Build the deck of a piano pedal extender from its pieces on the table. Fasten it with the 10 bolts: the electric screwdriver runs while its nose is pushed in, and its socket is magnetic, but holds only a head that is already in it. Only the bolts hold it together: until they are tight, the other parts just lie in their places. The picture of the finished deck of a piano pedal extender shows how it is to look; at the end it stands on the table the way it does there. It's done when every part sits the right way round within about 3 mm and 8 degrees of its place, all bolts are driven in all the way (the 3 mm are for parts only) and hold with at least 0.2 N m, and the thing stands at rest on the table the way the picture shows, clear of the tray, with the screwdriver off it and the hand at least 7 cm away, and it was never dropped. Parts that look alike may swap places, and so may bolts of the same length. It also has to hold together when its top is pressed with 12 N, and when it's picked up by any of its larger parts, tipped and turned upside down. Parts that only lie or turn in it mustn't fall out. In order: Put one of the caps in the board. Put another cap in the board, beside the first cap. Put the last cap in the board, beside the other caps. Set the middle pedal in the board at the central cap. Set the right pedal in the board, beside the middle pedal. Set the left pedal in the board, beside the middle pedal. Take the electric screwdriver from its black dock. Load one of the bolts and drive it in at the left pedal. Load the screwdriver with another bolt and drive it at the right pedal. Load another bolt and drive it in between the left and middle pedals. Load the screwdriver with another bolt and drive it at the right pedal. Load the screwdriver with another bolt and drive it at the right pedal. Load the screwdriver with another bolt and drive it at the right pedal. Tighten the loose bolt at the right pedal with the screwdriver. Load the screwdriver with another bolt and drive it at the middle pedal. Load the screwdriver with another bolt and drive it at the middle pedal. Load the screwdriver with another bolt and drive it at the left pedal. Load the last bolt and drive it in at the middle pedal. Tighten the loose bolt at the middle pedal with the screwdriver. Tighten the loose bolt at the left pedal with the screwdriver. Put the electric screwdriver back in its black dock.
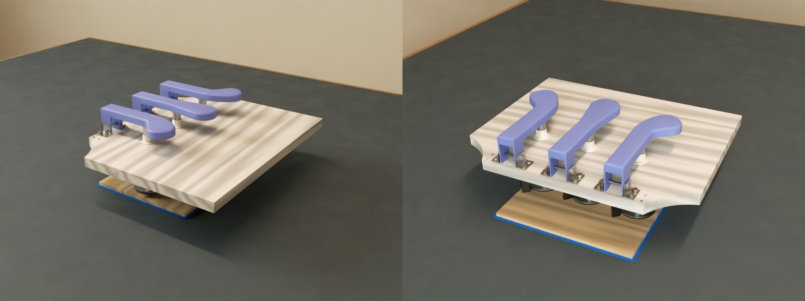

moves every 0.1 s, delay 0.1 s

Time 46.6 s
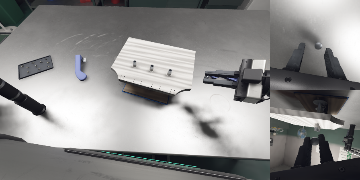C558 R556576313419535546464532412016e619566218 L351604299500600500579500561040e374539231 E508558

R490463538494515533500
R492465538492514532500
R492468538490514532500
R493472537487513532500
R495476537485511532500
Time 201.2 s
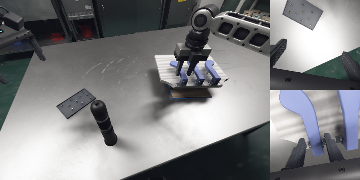C548 R552585349499600500600501504038e601536295 L418561323499600500454500411110e380515261 E496548

R479473497500504502500 L523546505500523500500
R467477496500506503500 L522546505500523500500
R458481494500507504500 L522545504500523499500
R453480491501508505500e480491512 L521541504500521499500
R452479487500509504500 L518532502500517500500e509510513
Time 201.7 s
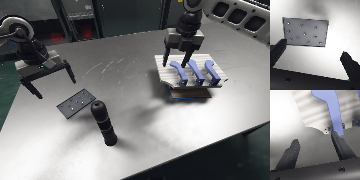C548 R536572346494600501600506494064e595532300 L430586325500600499421500439110e384522269 E496548

R453480485499509504500e477491512 L513523501501512500500
R455482482499509504500 L507514501500506500500
R457479479499510503500 L503502501501502500500
R459483474498510502500
R459483472498510502500
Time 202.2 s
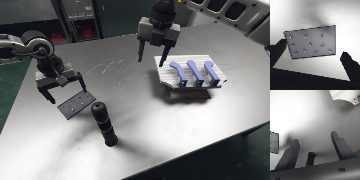C548 R512563337488599502596512476064e583528306 L435596326500600500413500452110e387526274 E496548

R461484469498510501500
R463485467497510500500e473486506 L500500500
R465487464497511499500
R468489461498512498500
R471492457498513497500
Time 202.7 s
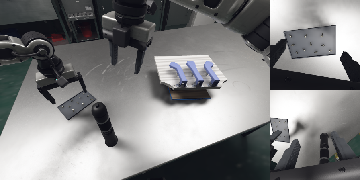C548 R492556319488599500590511458064e568523309 L435596326500600500413500451110e387526274 E496548

R473494455498514496500
R477498456498514495500e470477496
R481500457499514494500e473472493
R487501465499512494500
R492501474499508496500
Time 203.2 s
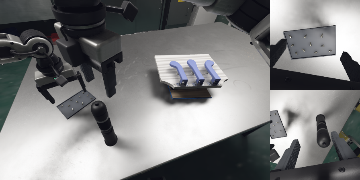C548 R479552296498600500577502437064e552512308 L435595326500600500413500451110e387525274 E496548

R497502486500504498500
R499501495500502499500
hold
hold
hold
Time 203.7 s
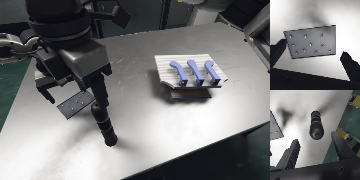C548 R478553291501600500573499432064e547509307 L435595326500600500413500451110e387525274 E496548

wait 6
R500501499
R501509498
R502518497
R502527498
R501533499
